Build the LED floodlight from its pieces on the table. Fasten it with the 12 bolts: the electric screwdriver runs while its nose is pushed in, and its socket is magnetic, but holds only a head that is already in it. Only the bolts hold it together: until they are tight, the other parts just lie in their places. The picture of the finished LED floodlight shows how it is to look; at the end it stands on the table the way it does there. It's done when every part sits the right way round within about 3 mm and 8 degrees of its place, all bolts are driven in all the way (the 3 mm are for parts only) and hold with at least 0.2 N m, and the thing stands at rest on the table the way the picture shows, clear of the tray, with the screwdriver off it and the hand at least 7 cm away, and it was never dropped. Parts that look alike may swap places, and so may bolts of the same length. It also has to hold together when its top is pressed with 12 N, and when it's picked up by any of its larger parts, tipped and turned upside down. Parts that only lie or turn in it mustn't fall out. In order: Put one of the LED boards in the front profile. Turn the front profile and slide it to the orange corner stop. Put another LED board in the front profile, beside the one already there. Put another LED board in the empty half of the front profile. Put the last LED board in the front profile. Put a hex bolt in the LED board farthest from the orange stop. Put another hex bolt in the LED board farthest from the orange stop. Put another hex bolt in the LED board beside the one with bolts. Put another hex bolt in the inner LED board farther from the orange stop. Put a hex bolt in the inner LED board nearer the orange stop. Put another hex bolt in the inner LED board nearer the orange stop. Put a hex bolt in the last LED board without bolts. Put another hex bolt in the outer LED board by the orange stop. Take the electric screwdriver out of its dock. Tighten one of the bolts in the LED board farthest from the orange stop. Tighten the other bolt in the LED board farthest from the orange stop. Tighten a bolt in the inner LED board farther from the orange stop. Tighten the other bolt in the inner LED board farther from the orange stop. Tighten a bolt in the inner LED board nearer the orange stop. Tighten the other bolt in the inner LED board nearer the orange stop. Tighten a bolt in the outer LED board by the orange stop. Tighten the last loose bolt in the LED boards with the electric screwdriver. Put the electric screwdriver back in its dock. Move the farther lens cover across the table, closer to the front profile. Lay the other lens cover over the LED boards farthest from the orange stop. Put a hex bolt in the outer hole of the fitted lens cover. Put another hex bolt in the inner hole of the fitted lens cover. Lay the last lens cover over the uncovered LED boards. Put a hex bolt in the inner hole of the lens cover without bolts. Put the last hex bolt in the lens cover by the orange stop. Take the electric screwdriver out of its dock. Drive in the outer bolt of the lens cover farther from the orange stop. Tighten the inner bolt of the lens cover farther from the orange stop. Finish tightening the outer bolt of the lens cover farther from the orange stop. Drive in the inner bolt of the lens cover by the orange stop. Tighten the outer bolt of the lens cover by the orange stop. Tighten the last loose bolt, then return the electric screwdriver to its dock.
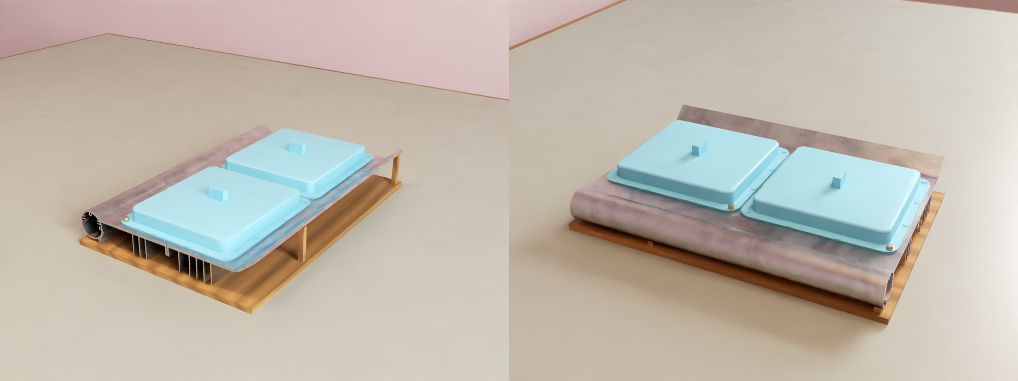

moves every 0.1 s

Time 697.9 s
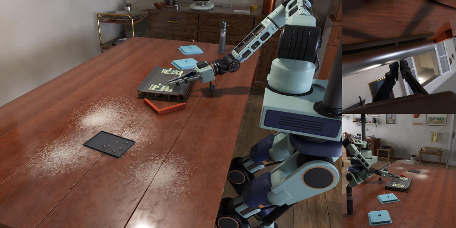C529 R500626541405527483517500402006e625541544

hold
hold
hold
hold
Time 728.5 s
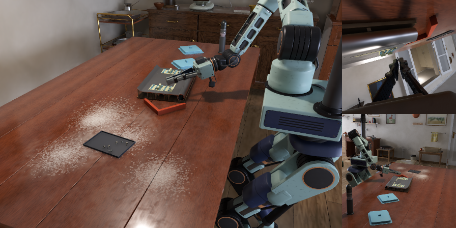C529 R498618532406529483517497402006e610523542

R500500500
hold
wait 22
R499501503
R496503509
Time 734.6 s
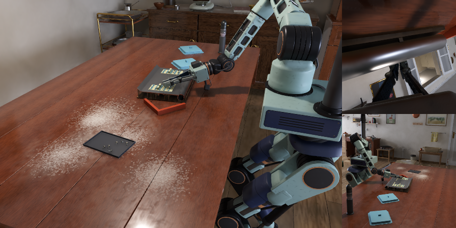C529 R494626542405528483517498401006e606531546

hold
hold
hold
hold
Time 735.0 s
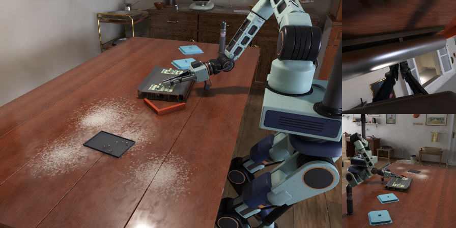C529 R494626542405528483517498401006e606531546

hold
hold
hold
hold
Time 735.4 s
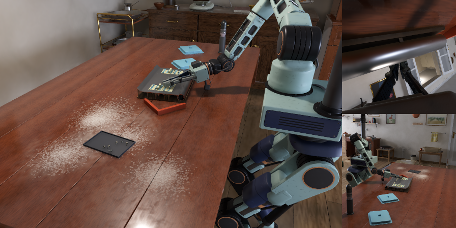C529 R494626542405528483517498401006e606531546

hold
hold
hold
hold
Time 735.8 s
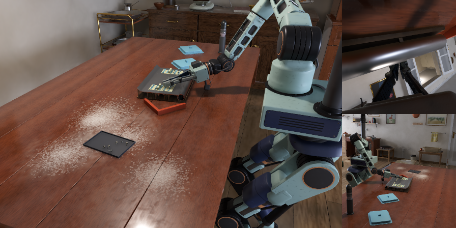C529 R494626542405528483517498401006e606531546

hold
hold
hold
hold
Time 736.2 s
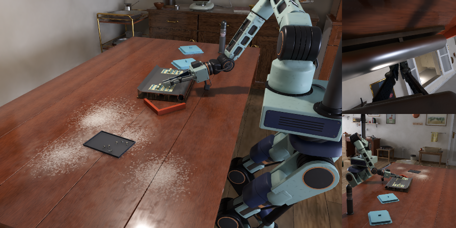C529 R494626542405528483517498401006e605531546

hold
hold
hold
hold
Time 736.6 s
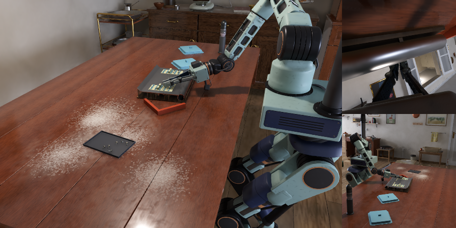C529 R494626542405528483517498401006e605531546

hold
hold
hold
hold
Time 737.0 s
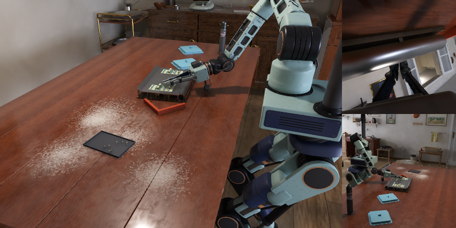C529 R494626542405528483517498401006e605531546

hold
hold
hold
hold
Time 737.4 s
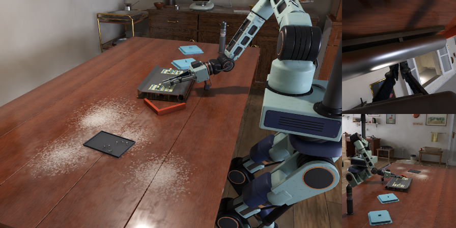C529 R494626542405528483517498401006e605531546

hold
hold
hold
hold
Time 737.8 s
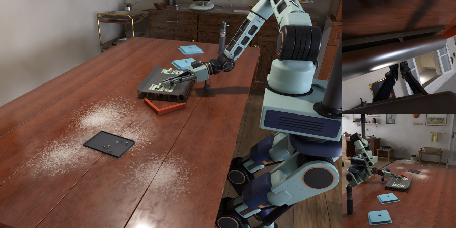C529 R494626542405528483517498401006e605531546

hold
hold
hold
hold
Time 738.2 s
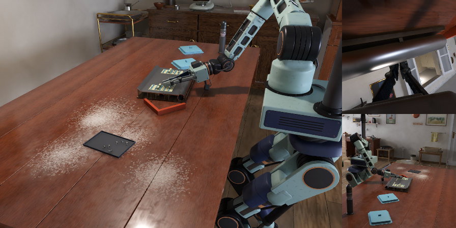C529 R494626542405528483517498401006e605531546

hold
hold
hold
hold
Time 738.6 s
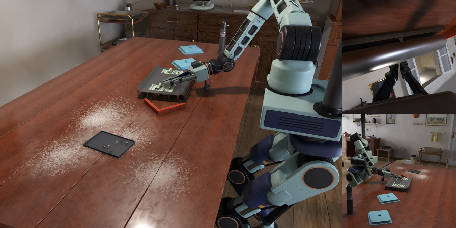C529 R494626542405528483517498401006e605531546

hold
hold
hold
hold
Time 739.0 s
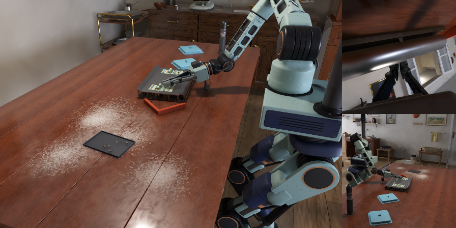C529 R494626542405528483517498401006e605531546

hold
hold
R500501500500500500515
R500501500500500500504
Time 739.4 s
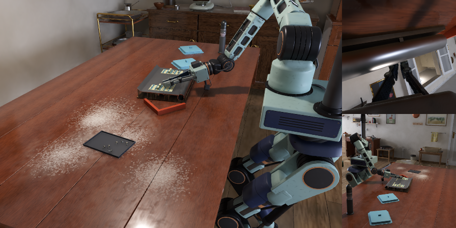C529 R494626543405527483517498401016e606532546

R501500499
R503492499500499499500
R503483497501497499500
R492477483505490498500
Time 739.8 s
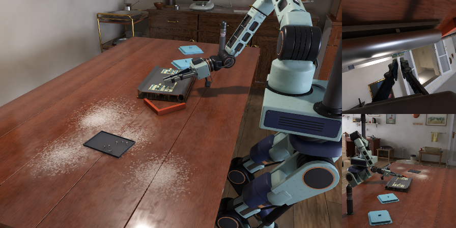C529 R495623542406529482518498402010e605527544

R480479468508484497500
R475485460510479497500
R477491456512476497490
R479497453513475497500
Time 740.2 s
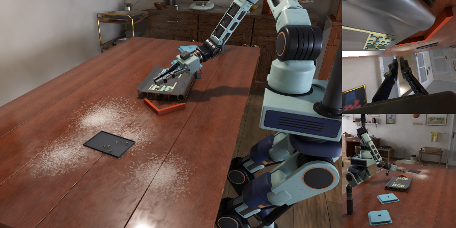C529 R485616526416537460547511412009e590516540

R480502452514474497500
R482504452515473497500
R482505451516472498500
R484506451517472499500
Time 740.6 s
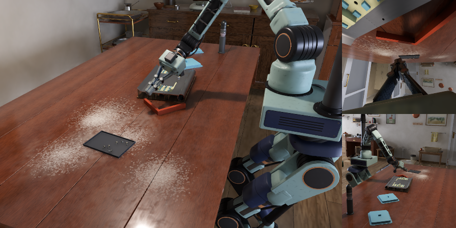C529 R476618502443554439581526448000e570510532

R485508451517471500500
R485507451517470501500
R485507453518469501500
R485506453519469503500
